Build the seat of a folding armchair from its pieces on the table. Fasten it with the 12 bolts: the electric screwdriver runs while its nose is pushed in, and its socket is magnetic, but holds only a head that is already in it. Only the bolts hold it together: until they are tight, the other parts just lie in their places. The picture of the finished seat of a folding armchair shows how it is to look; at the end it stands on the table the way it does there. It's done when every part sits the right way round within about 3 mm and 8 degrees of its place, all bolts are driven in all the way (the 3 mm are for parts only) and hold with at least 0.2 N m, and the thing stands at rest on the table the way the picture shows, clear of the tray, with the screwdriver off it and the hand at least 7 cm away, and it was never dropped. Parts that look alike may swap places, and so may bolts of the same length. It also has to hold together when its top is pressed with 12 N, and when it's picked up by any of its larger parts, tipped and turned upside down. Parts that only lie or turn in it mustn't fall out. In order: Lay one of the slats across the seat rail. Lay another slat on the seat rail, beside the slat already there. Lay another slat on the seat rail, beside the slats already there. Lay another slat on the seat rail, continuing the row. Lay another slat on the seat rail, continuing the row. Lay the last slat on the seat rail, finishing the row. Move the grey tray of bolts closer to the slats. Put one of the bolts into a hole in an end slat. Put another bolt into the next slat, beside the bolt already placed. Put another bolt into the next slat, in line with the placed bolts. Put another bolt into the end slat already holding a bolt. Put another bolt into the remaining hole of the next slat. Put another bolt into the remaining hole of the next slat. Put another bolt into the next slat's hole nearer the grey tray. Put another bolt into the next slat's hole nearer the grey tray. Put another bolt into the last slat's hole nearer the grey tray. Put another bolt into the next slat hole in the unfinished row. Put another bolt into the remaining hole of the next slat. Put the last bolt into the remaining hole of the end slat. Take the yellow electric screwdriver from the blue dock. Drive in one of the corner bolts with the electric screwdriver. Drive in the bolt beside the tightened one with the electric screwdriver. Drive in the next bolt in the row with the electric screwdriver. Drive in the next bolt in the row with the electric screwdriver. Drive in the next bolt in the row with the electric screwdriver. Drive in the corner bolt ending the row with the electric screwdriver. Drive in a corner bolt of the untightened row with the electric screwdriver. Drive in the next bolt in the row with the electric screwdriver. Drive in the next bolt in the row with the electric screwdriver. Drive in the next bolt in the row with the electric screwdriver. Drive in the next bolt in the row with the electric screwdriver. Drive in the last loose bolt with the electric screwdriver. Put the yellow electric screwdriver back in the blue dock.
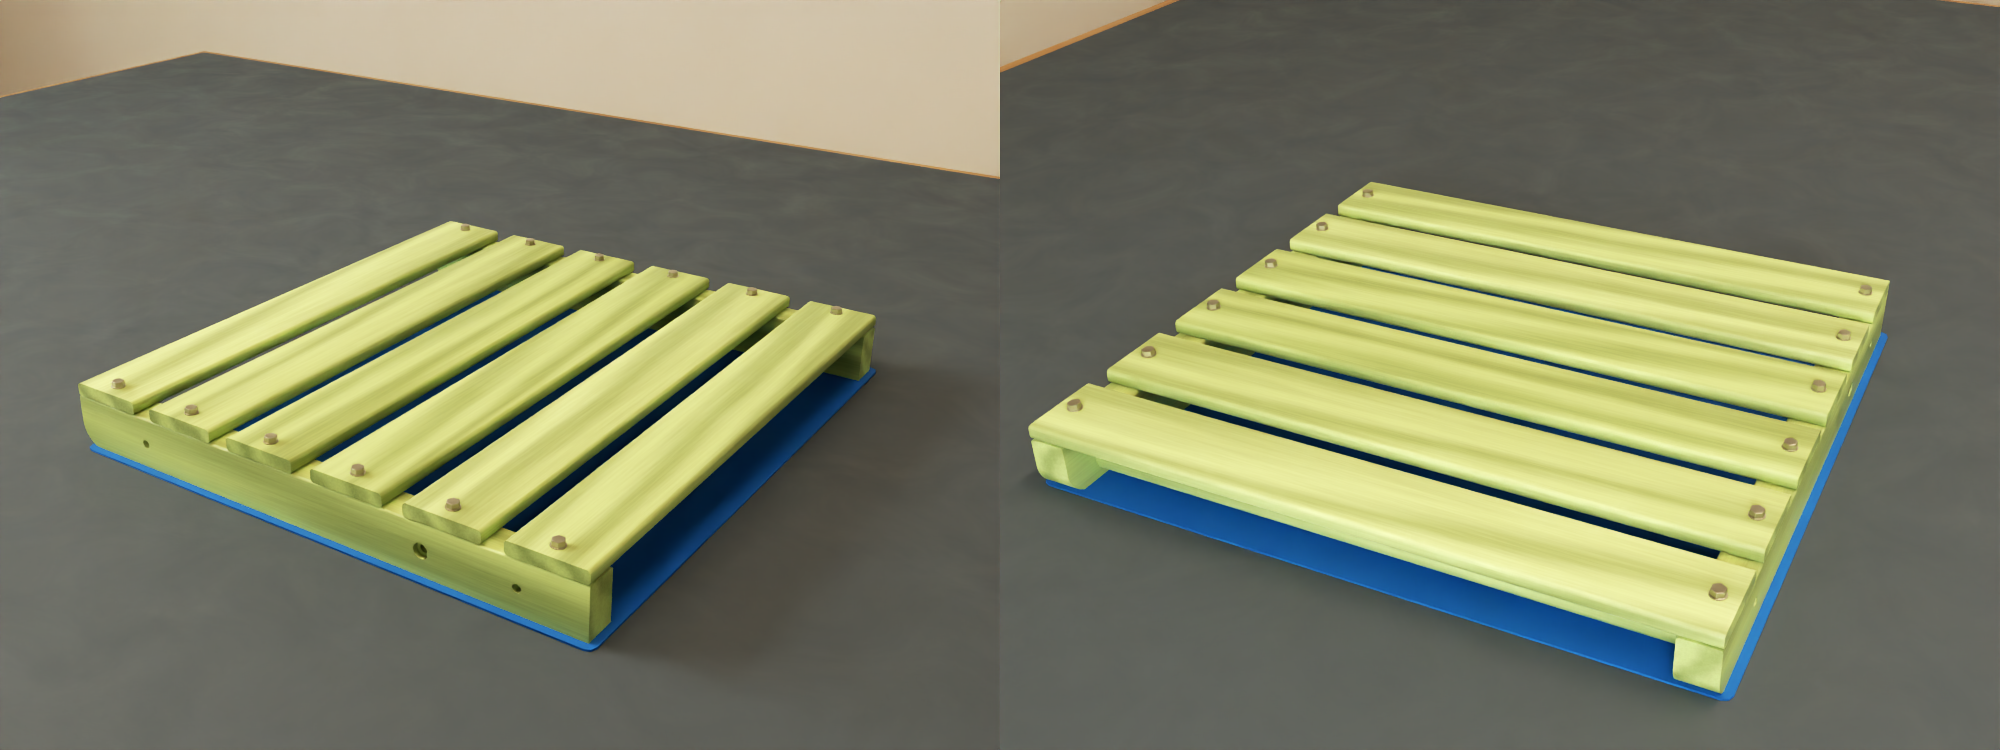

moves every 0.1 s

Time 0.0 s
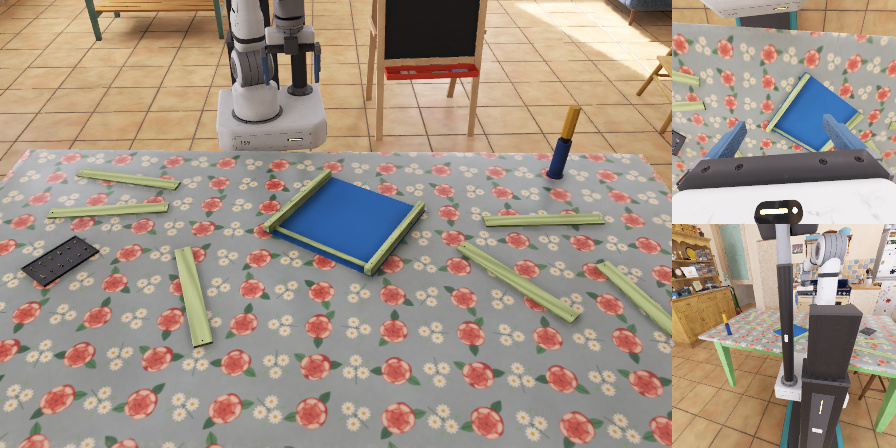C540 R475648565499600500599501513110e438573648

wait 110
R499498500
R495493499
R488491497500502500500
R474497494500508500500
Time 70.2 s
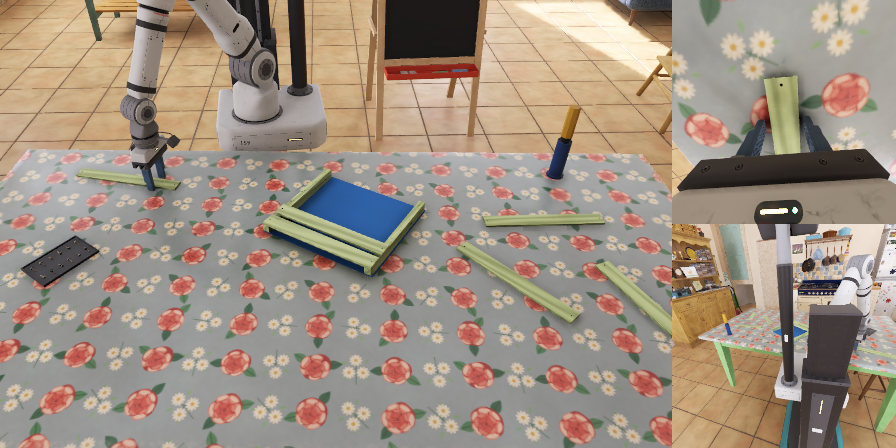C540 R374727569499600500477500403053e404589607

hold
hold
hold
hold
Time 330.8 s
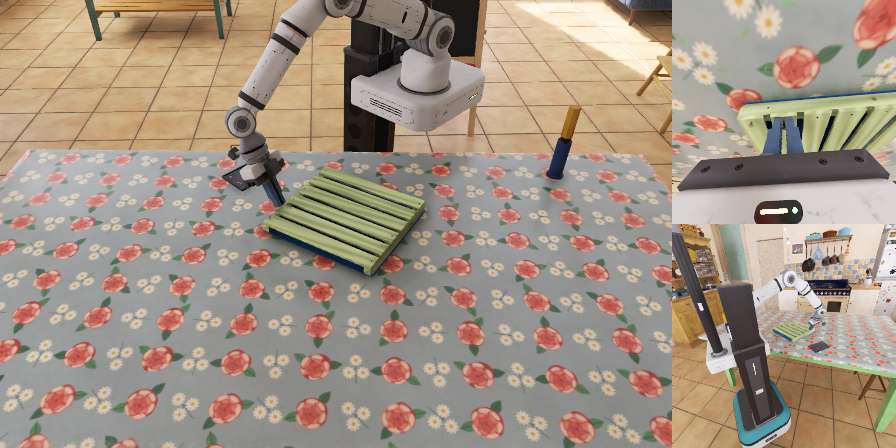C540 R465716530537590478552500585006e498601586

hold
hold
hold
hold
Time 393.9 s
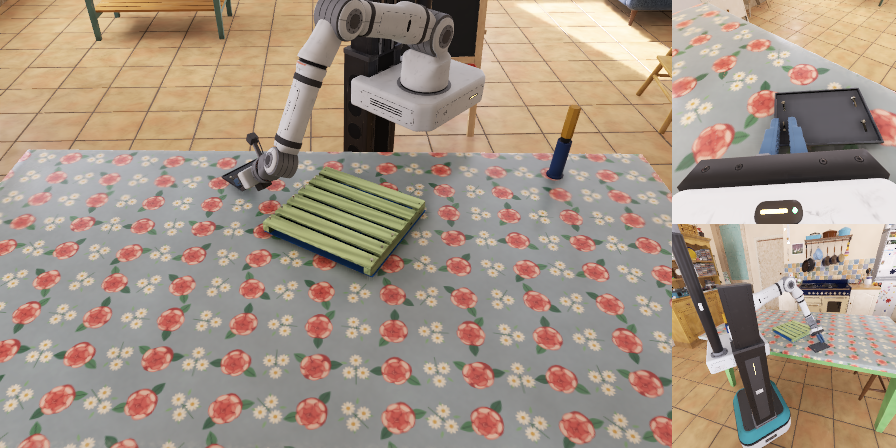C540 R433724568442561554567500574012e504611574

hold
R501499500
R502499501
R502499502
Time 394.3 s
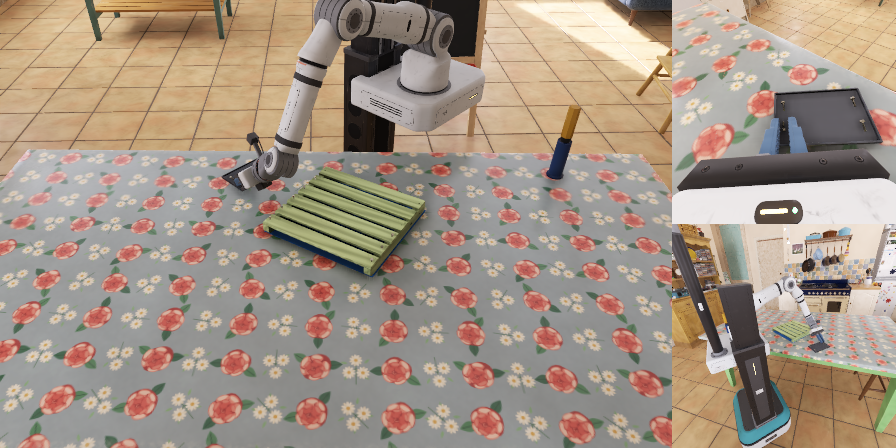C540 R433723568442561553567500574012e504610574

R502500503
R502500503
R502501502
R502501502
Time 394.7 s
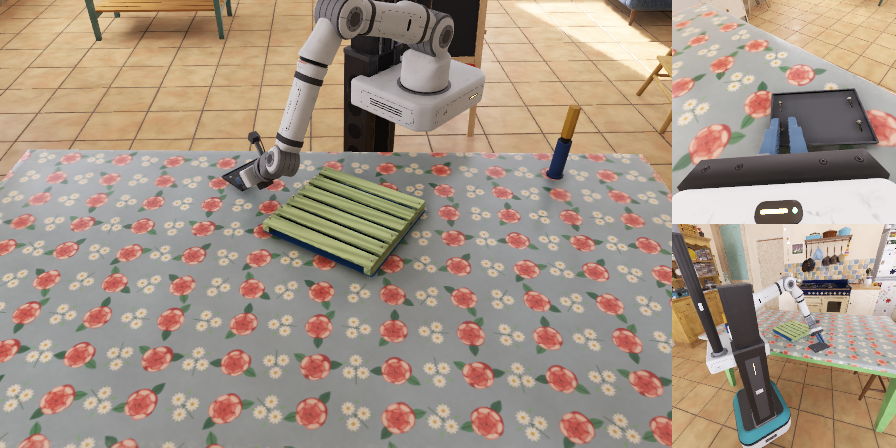C540 R434723569442561553567500574012e504610574

hold
R501500501
R500498500
R500497499
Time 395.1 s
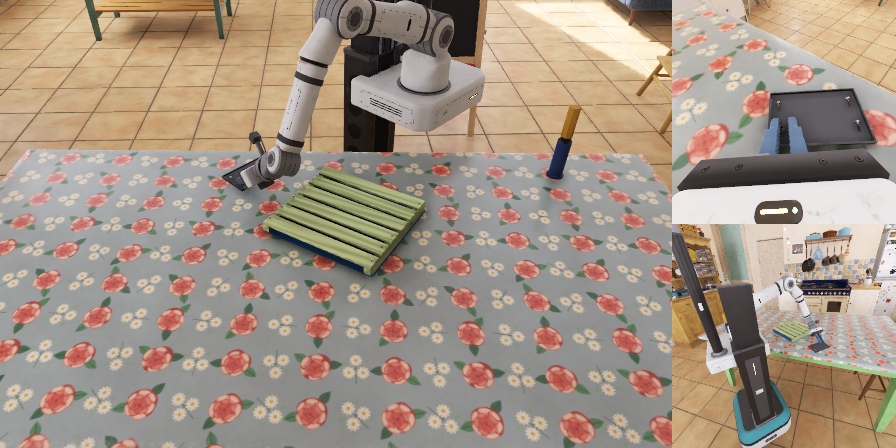C540 R434724569442561553567500574012e504609574

R499496499
R498496498
hold
hold
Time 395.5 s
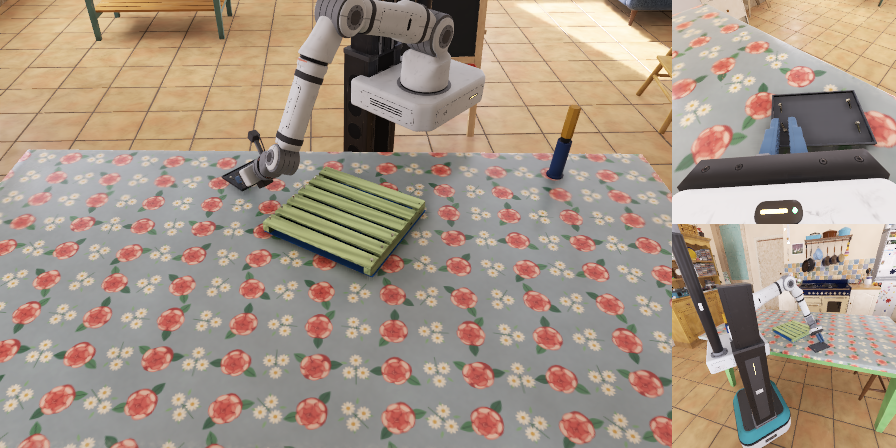C540 R434722569442561553567500574012e504609574

hold
hold
hold
hold
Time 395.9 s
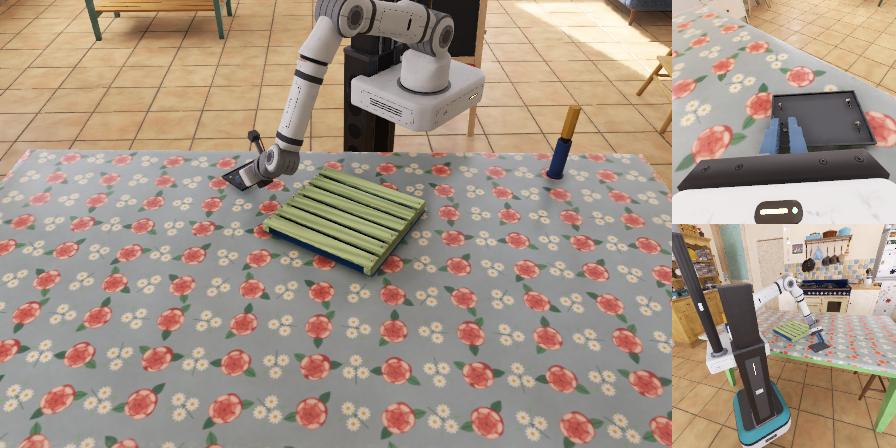C540 R434722569442561553567500574012e504609574

hold
hold
hold
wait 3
R500499500500499500500
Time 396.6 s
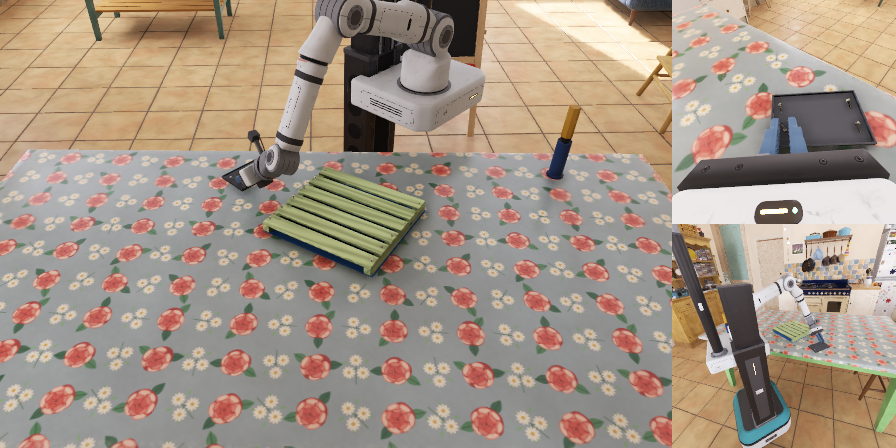C540 R434722569442561553567500574012e504609574

R500499500499494500500
R500499500499490500500
R500500500500488500500
R500500499500488500500
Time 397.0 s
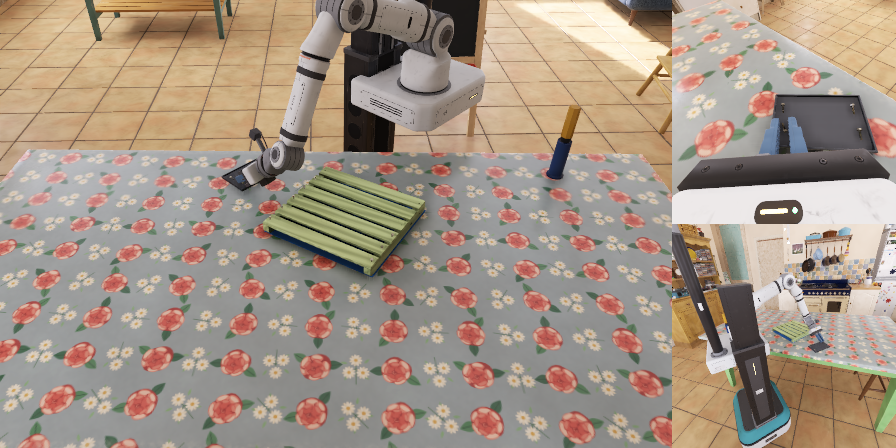C540 R434722569436561546559500581012e505606575

R500500499500488500500
R500500500500487500500
R501503500500487500500
R501505500500489500500
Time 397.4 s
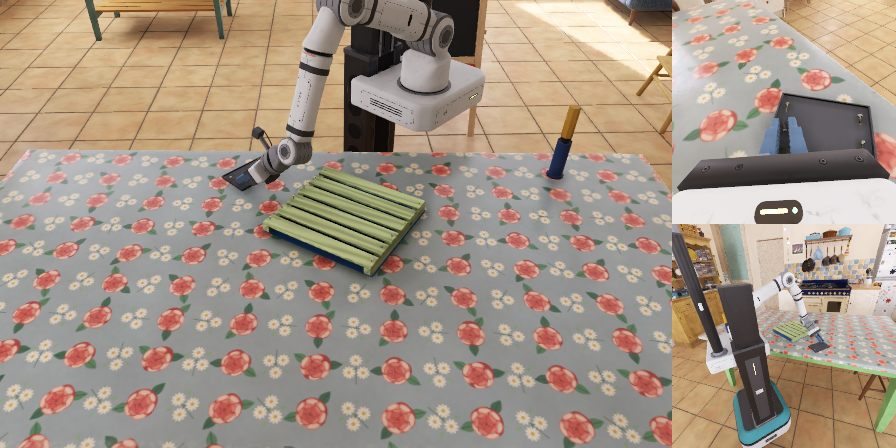C540 R434723568429561534543500590012e505603577

R500504500500494500500
R499503501
R499502500
R499502500
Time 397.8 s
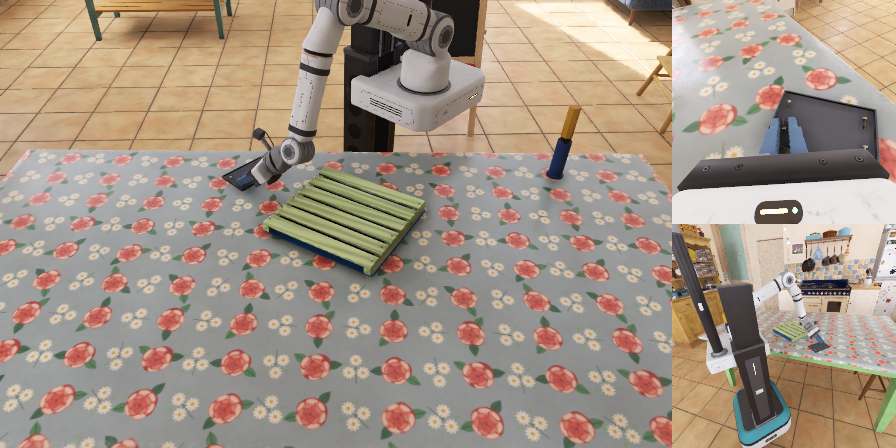C540 R434724569427561530538500592012e504603577

R499502500
R500503500
R500503500
R500500500
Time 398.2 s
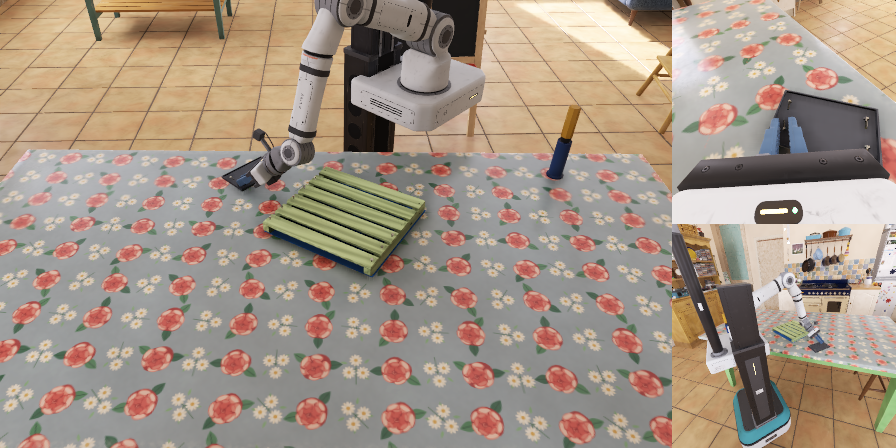C540 R434724568427561530539500592012e504604577

hold
hold
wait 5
R501500500500500500488
hold
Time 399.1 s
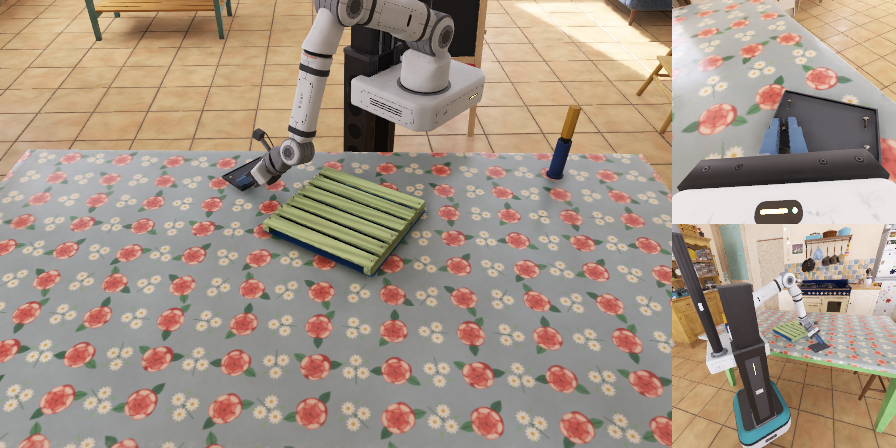C540 R434724568427561530539500592012e504604577

hold
hold
hold
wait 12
R500497500
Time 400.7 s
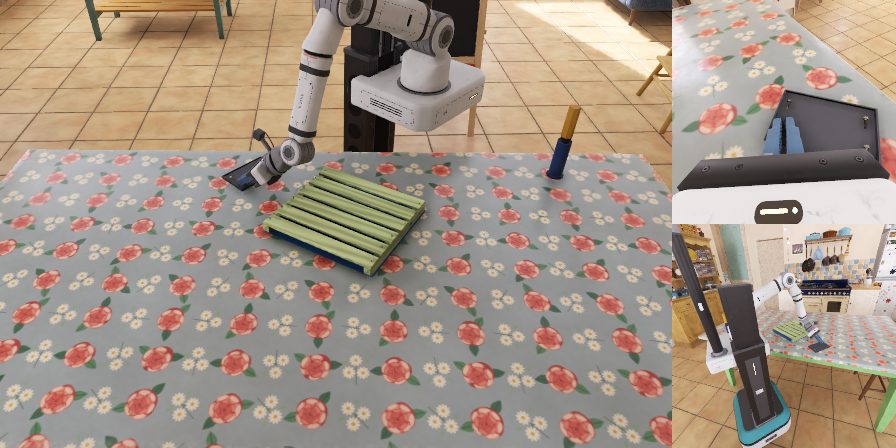C540 R434724568427561530539500592006e504603577

R500492500
R502485500500501498500
R506477499501503495500
R514473500503506490500
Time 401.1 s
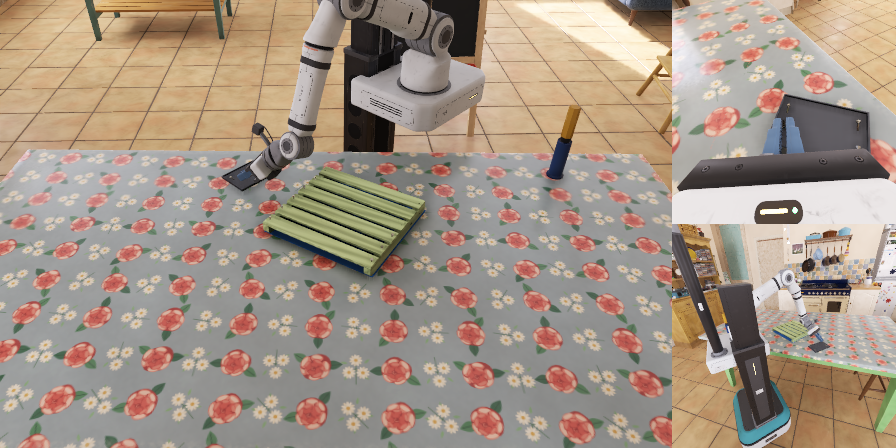C540 R435719568430563532540498592006e506599579

R525475502503507484500
R533480502502507479500
R536484502499507476500
R536488502496507474500
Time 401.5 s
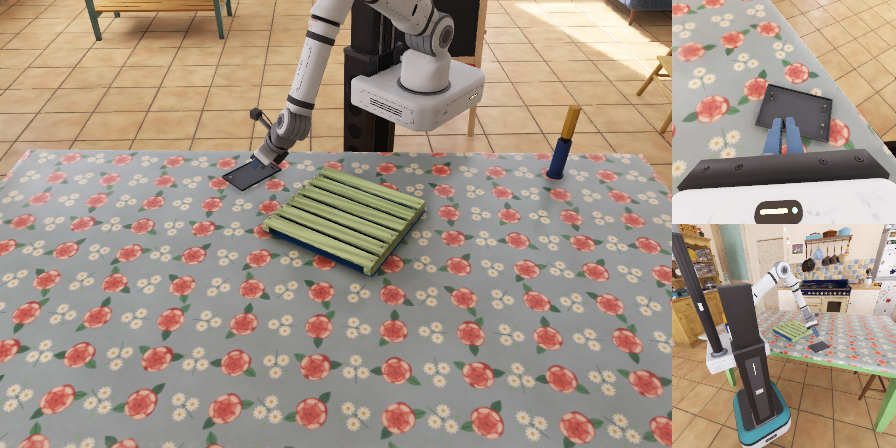C540 R446710569451578540546485587006e512587583

R535491502493506473500
R534493502490505473500
R534494502487504474500
R535495503484504475500
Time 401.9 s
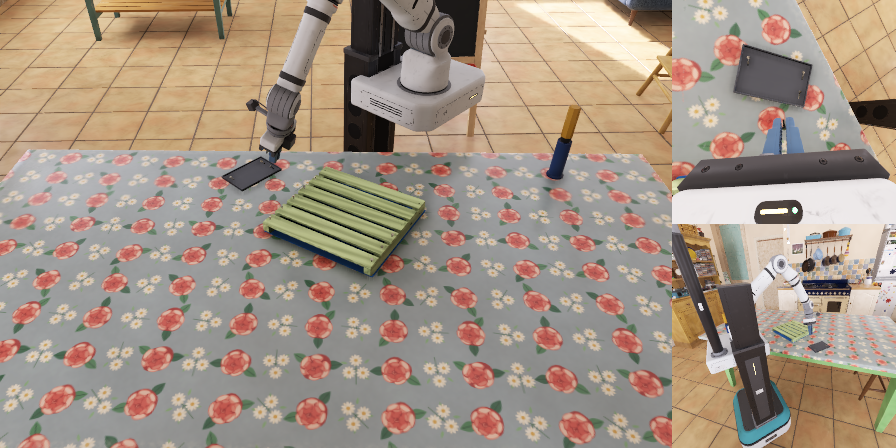C540 R460707571485594532545478586006e512580591

R536497503481504476500
R536498503479505478500
R536499503478505480500
R537500503478506482500
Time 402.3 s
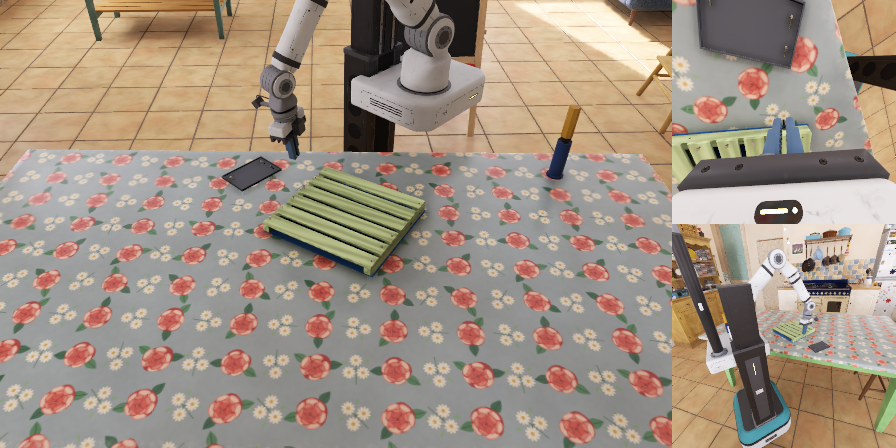C540 R475706572516599505545488588006e511574601

R538502503479506485500
R535504502482506488500
R529506502487505491500
R521507501492504493500
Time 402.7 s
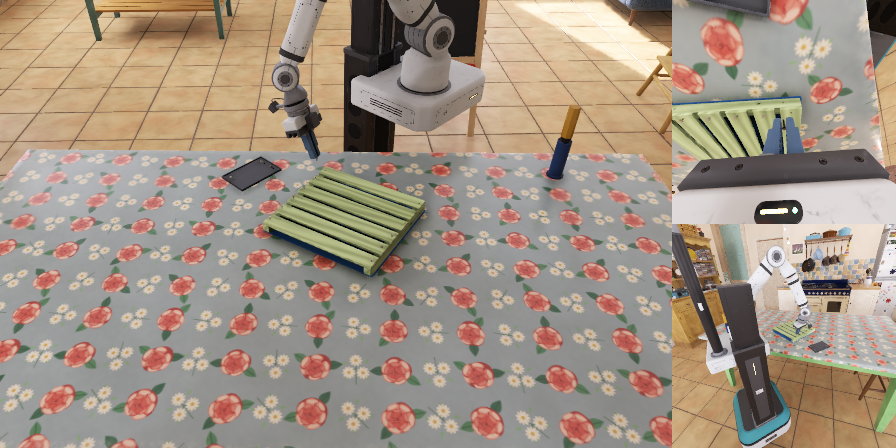C540 R488708573532593480551501586006e509572607

R513508501496502495500
R508508501
R504507501500500498500
R503505500
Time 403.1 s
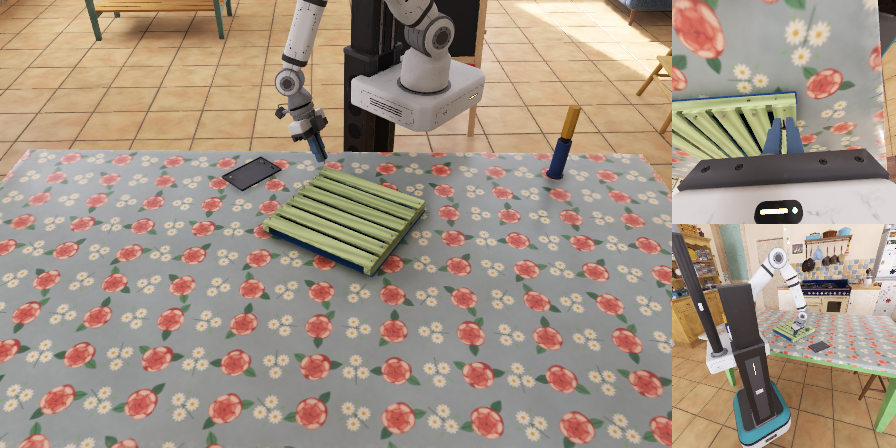C540 R492711574536590476552501585006e507574607

R501503500
R500503500
R500503500500500499500
hold
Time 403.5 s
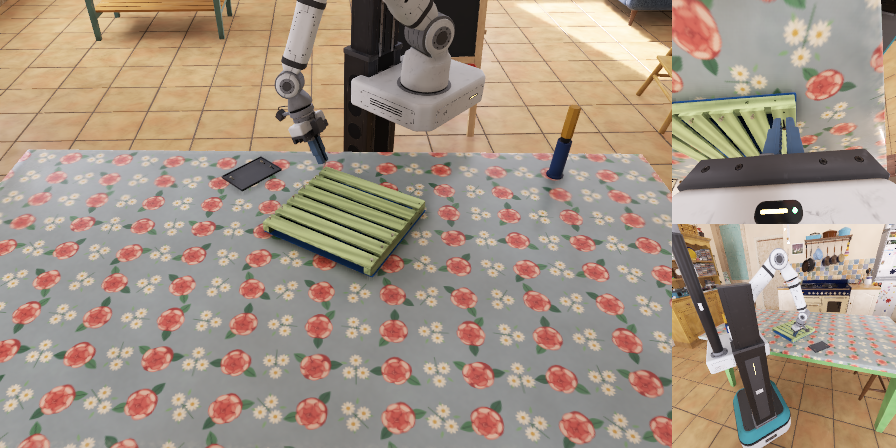C540 R492712574537590476552501585006e506575607

hold
hold
hold
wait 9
R500501500
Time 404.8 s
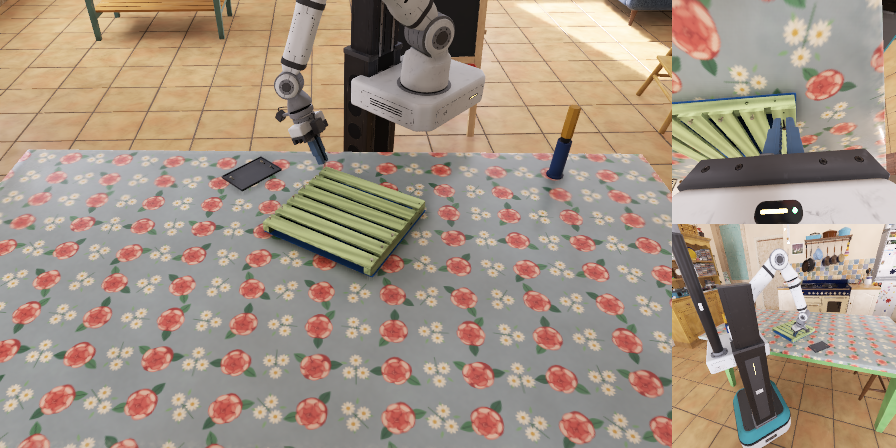C540 R493712574538590476553500585006e506576606

R500503501
R500505501
R500506501
R500505500
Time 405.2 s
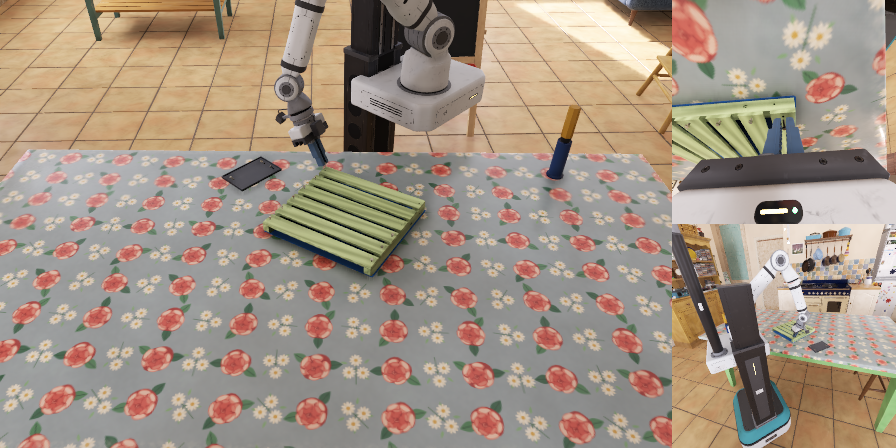C540 R493715574538590476552500585006e505577606

R500504500
R500503500
R500503500
R500503499
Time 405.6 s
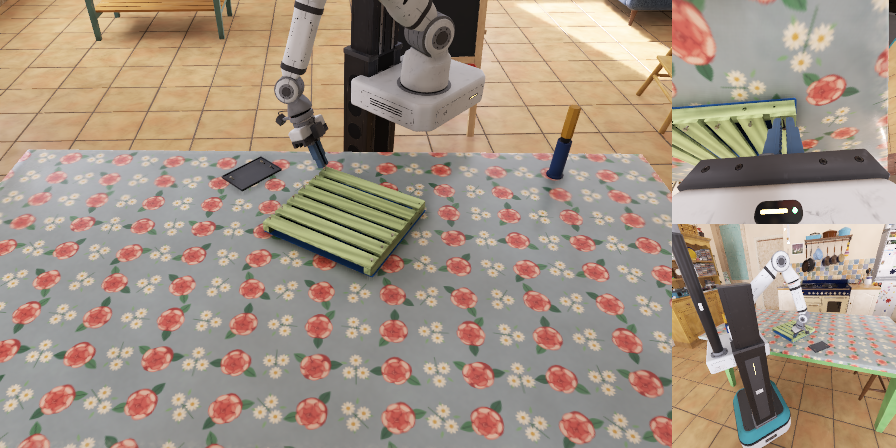C540 R492716574538590476552500585006e504578606

R500503499
R500502500
hold
R500501500
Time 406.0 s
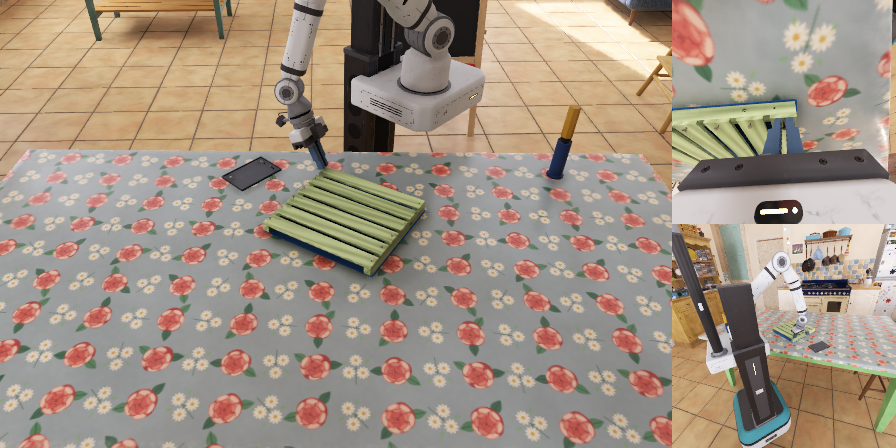C540 R493717574538589476552501585006e503578605

hold
hold
R501500501
hold
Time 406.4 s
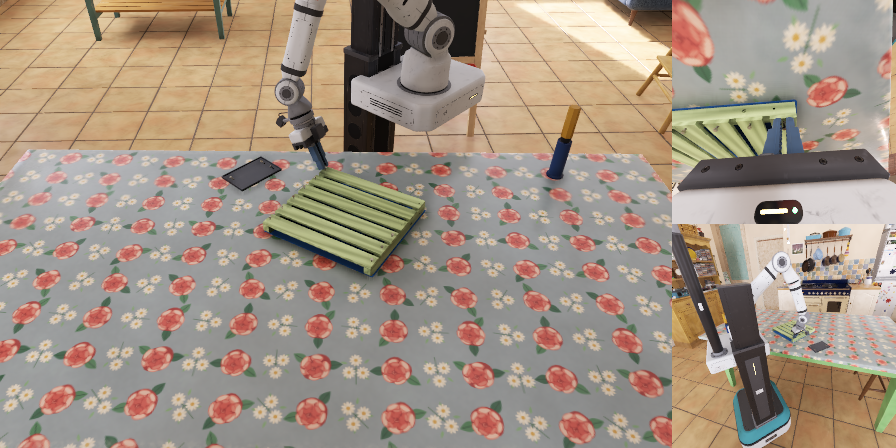C540 R493717574538590476552501585006e503579605

R499501501
R498501500501500500500
R500500500500500500500
hold
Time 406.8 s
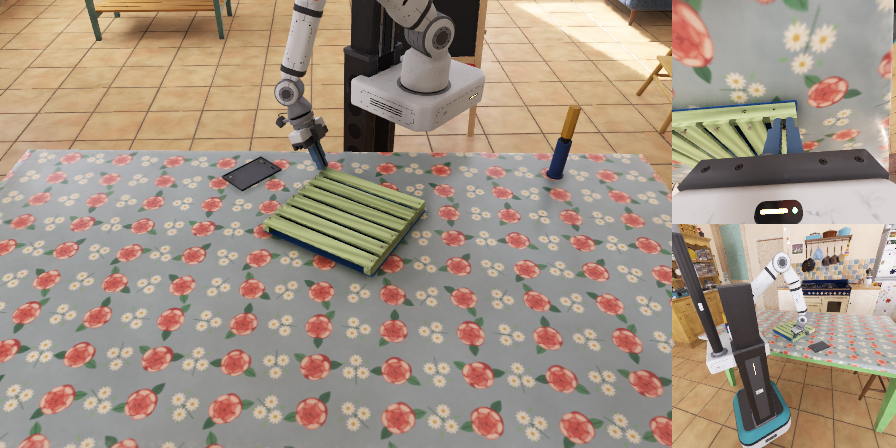C540 R493717574538589476553501585006e503579605

hold
R499500500
hold
hold
hold
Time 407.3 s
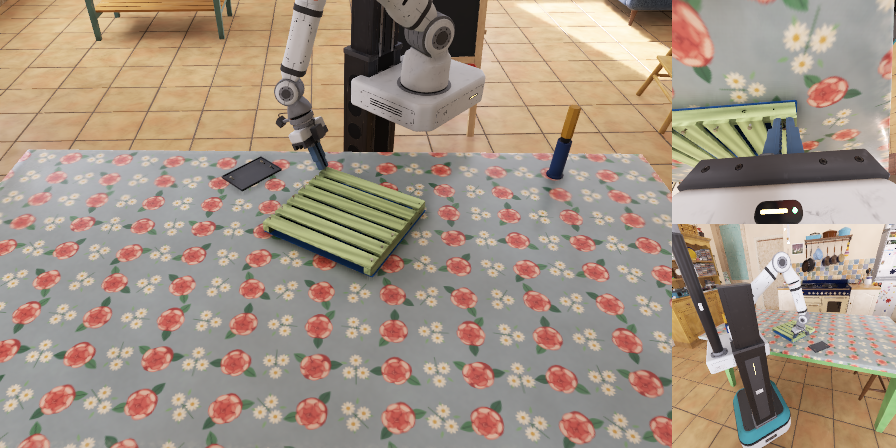C540 R493717574538589476553501585006e503579605

R500500500501500501500
R501500500
R501500501
R500500502
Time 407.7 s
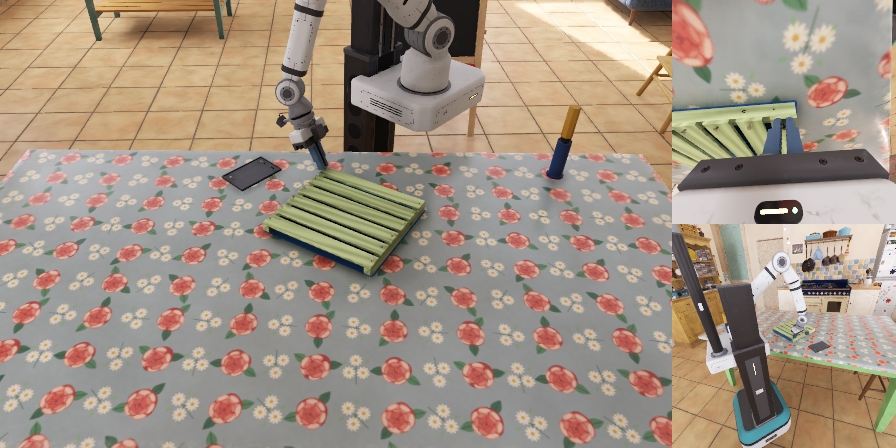C540 R493717574537590477553500585006e503579605

hold
R500501501
hold
hold
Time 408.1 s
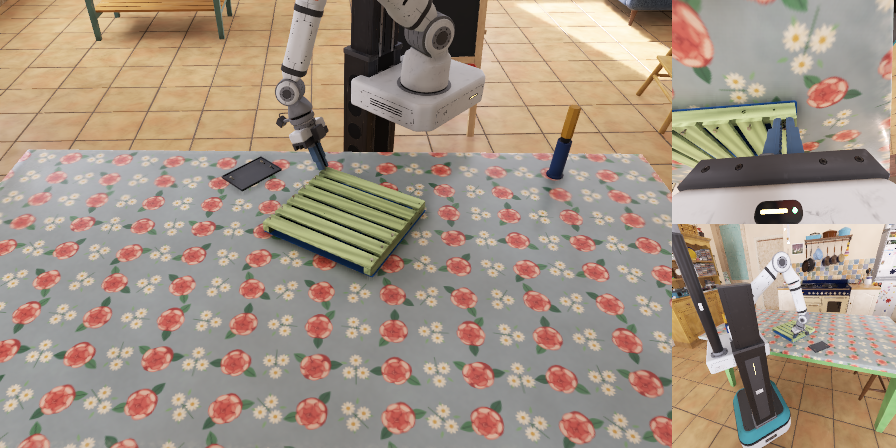C540 R493717574537590476553501585006e503579605

hold
hold
hold
hold
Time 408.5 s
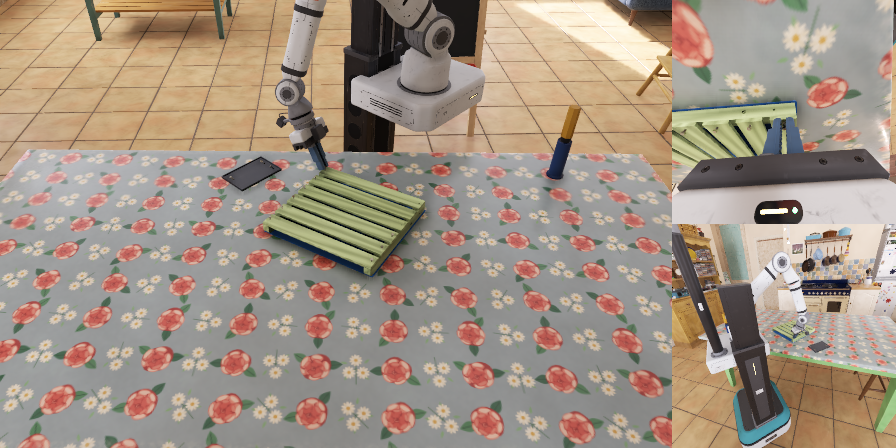C540 R493717574537590476553501585006e503579605

hold
hold
hold
hold
hold
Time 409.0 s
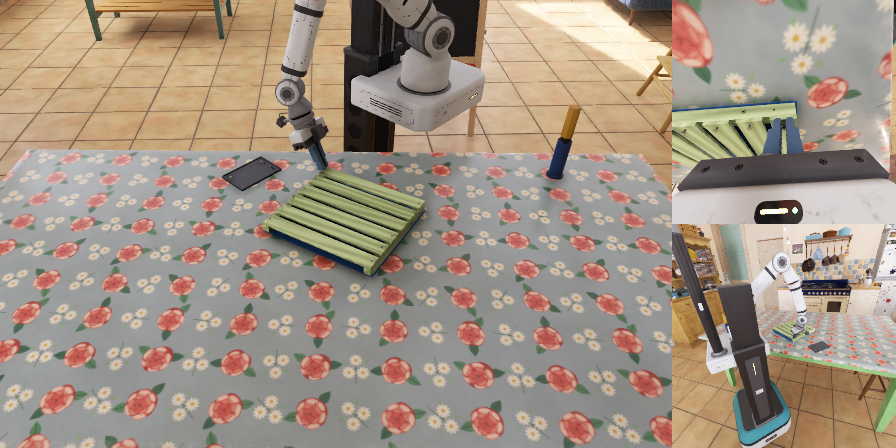C540 R493717574537590476553501585006e503579605

hold
hold
hold
hold
